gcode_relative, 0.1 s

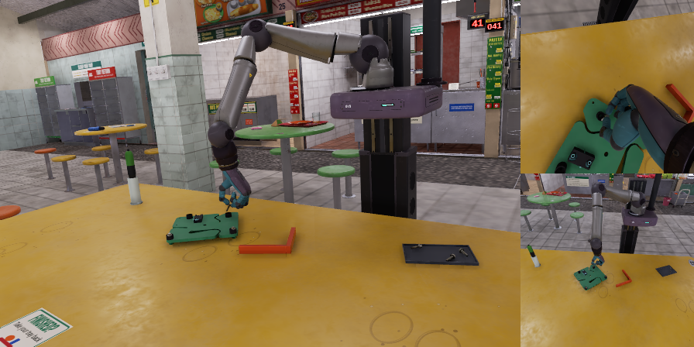R 386 -338 47, 21 -45 -87, -53 69 -49, 0, tips 17 35 106, 19 56 108, 7 44 71, -10 40 63, -21 39 57. Base. Camera 1306 466 421, -79 -58 -22, -57 81 -8

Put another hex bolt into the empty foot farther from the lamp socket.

G91 G1 X-1.1 Y-0.4 Z-1.8
